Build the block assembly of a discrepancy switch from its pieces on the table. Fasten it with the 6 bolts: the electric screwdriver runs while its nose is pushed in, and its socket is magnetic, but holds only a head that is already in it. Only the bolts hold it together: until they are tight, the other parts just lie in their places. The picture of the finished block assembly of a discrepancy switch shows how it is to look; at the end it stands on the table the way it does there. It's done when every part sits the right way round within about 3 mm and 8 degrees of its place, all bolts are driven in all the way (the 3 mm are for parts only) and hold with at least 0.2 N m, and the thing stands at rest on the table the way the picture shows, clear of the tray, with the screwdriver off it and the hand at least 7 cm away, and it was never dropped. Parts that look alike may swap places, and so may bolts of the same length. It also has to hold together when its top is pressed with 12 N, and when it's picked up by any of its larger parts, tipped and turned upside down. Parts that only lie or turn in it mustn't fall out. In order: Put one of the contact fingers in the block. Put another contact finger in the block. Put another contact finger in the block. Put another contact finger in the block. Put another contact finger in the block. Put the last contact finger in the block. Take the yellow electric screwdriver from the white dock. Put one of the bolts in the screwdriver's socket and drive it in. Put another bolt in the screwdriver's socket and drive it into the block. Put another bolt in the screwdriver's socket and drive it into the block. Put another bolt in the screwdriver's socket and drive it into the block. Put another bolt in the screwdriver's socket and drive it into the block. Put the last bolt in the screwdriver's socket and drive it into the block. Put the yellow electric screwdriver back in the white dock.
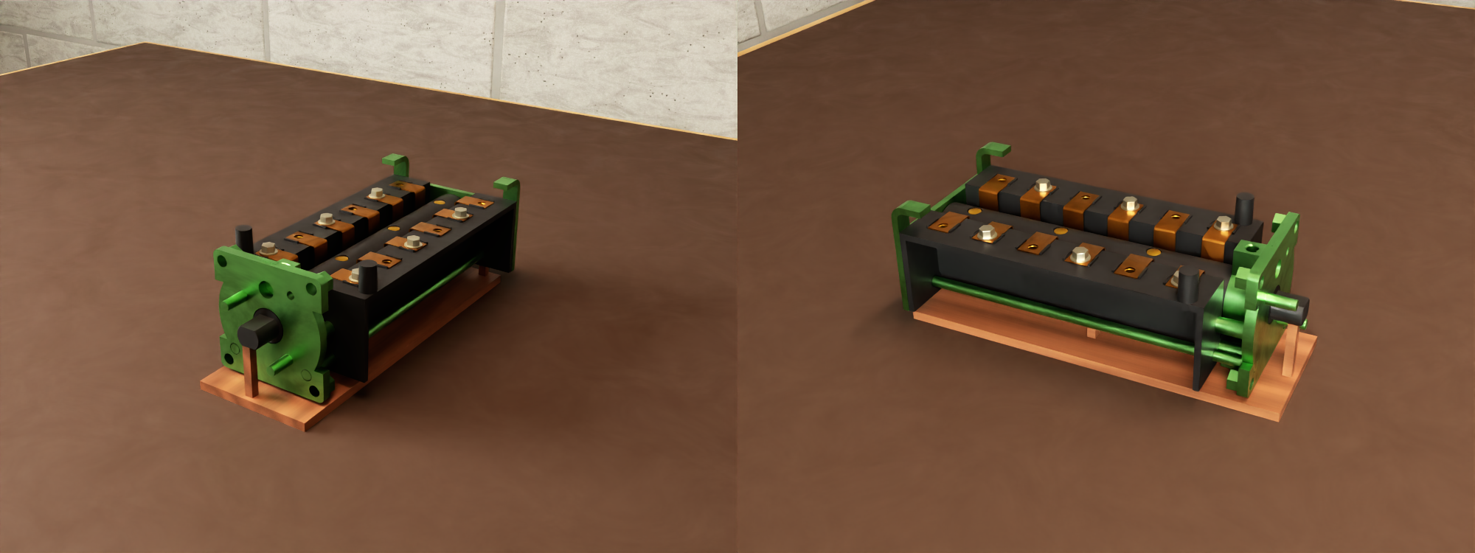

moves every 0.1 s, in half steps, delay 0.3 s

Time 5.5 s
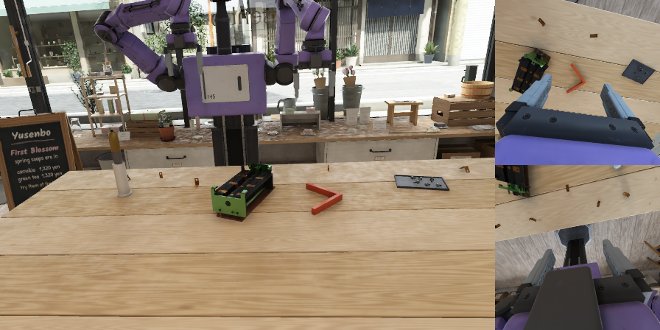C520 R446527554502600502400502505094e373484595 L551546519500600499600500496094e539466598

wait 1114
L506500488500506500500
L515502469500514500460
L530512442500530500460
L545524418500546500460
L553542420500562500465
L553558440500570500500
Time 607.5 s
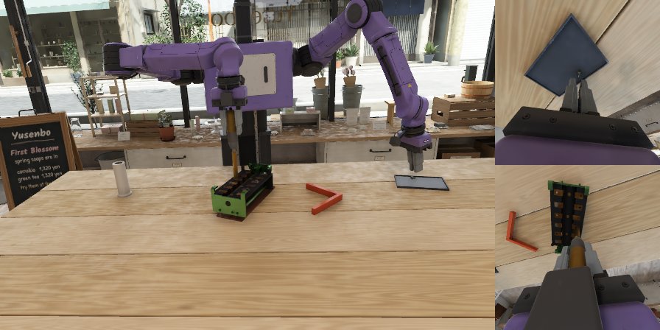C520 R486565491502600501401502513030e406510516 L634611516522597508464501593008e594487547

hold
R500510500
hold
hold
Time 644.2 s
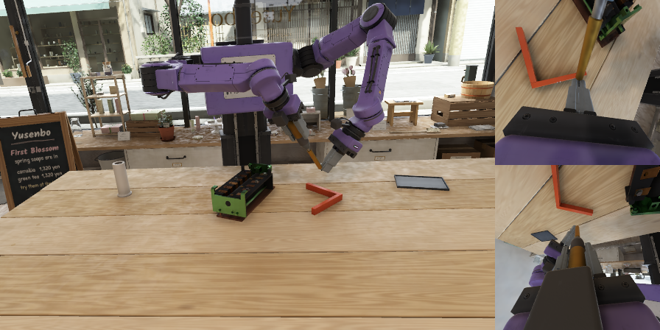C520 R535570488549581533419528551029e434524507 L555601503443582501470478593000e608494555

hold
hold
hold
hold
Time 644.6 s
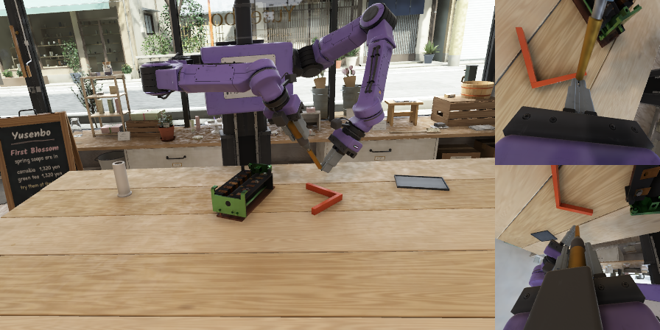C520 R535570488549581534419528551029e434524507 L555601503443582501470478593002e608494555

hold
hold
hold
hold
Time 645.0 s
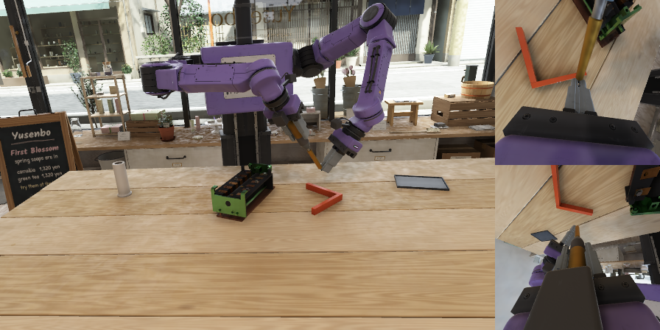C520 R535570488549581533419528551029e434524507 L555601503443582501470478593002e608494555

hold
hold
hold
hold
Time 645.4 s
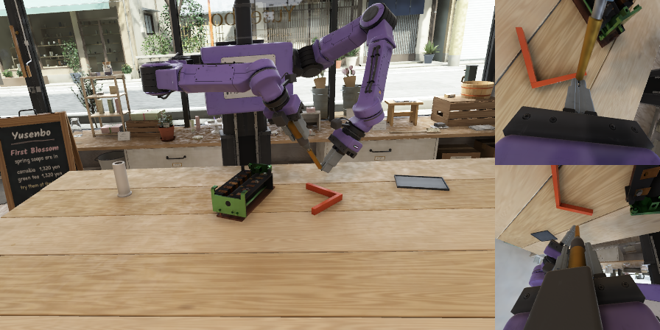C520 R535570488549581534419528551029e434524507 L555601503443582501470478593002e608494555

hold
hold
hold
hold
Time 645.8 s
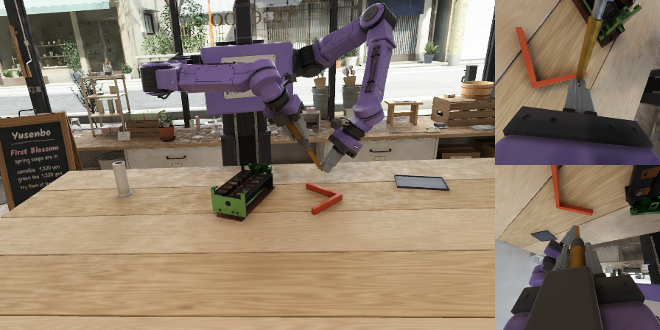C520 R535570488549581534419528551029e434524507 L555601503443582501470478593002e608494555

hold
hold
hold
hold
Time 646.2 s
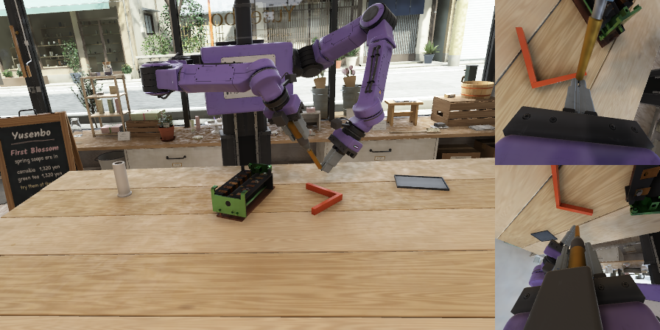C520 R535570488549581534419528551029e434524507 L555601503443582501470478593003e608494555

hold
hold
hold
hold
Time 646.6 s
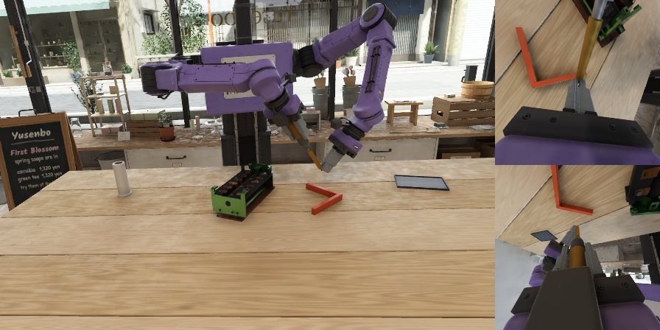C520 R535570488549581534419528551029e434524507 L555601503443582501470478593002e608494555

hold
hold
hold
hold
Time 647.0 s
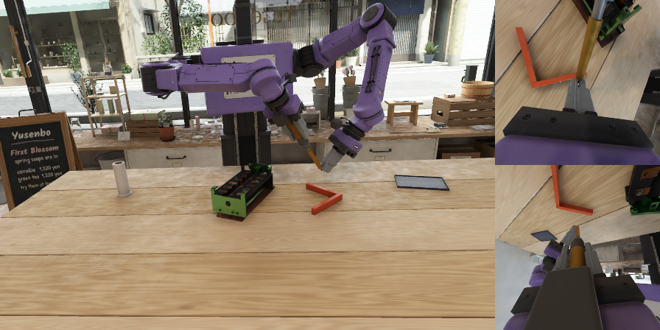C520 R535570488549581533419528551029e434524507 L555601503443582501470478593003e608494555

hold
hold
hold
hold
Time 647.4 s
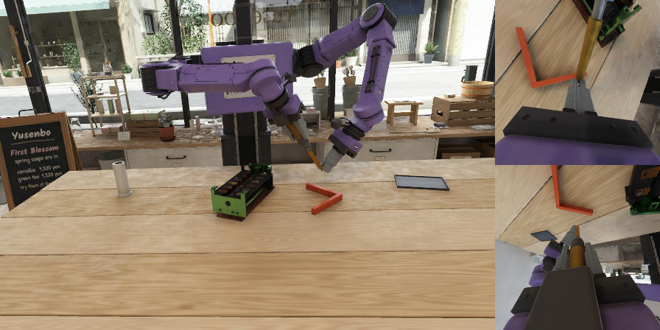C520 R535570488549581534419528551029e434524507 L555601503443582501470478593003e608494555

hold
hold
hold
hold
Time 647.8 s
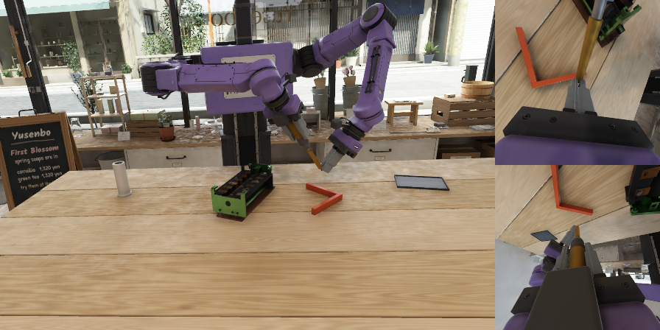C520 R535570488549581534419528551029e434524507 L555601503443582501470478593002e608494555

hold
hold
hold
hold
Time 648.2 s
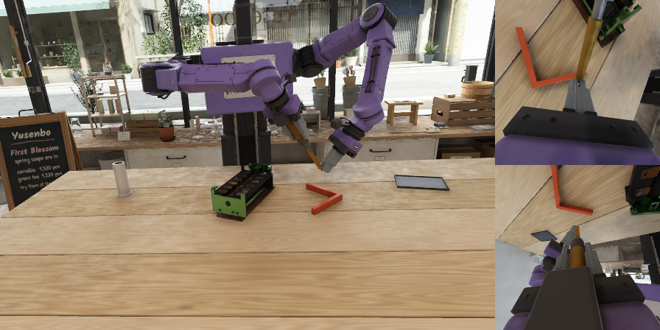C520 R535570488549581534419528551029e434524507 L555601503443582501470478593002e608494555

hold
hold
hold
hold
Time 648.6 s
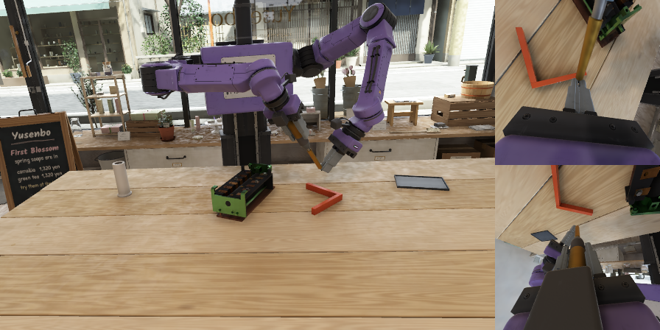C520 R535570488549581534419528551029e434524507 L555601503443582501470478593002e608494555

hold
hold
hold
hold
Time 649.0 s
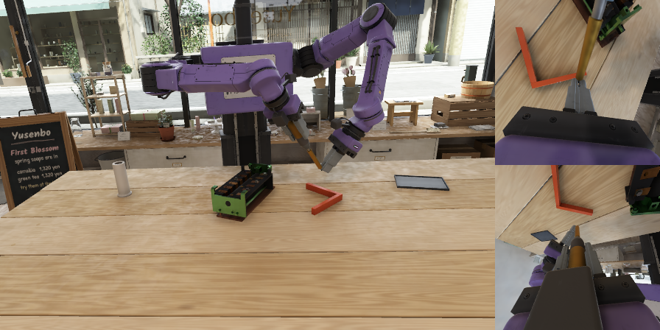C520 R535570488549581533419528551029e434524507 L555601503443582501470478593002e608494555

hold
hold
hold
hold
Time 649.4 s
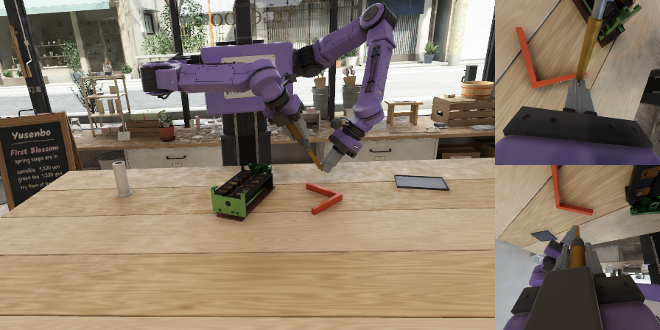C520 R535570488548581534419528551029e435524507 L555601503443582501470478593002e608494555

hold
hold
hold
hold
